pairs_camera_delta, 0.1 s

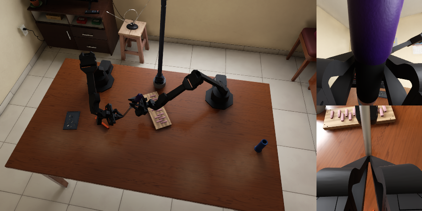R -245 75 1498, 68 21 70, 29 80 -52, 2. L -174 -22 1392, -78 -13 -62, -29 -79 53, 29. Camera 1395, -1 -55 -83

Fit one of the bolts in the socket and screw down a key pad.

R: position x=+2 y=-1 z=+0 rotation rx=+0.1 ry=+0.2 rz=-0.2 grip=-2 | L: position x=-1 y=+1 z=+1 rotation rx=+0.1 ry=+0.2 rz=-0.1 grip=-10
